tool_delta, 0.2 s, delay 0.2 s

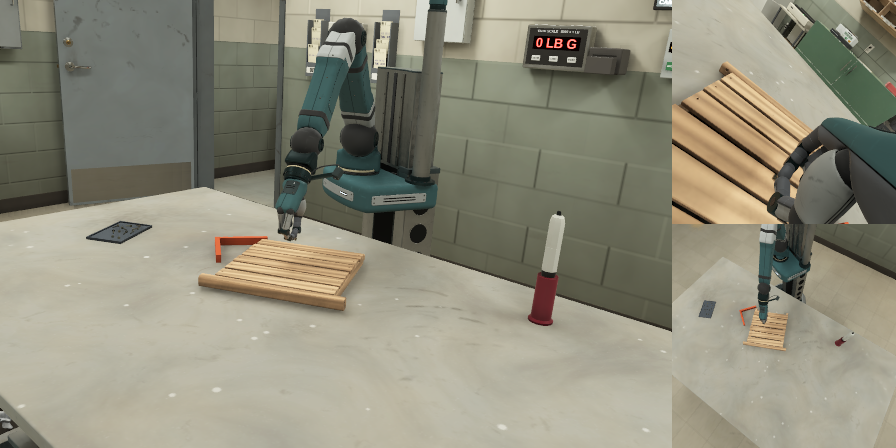R -76 436 1276, 3 100 -2, -37 0 -93, 0, tips 18 40 106, 19 53 108, 6 44 63. Base. Camera 501, 2 29 96, 100 -6 0

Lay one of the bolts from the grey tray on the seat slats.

R574457505501502485500t501504499i501496497m500500500 B500500500
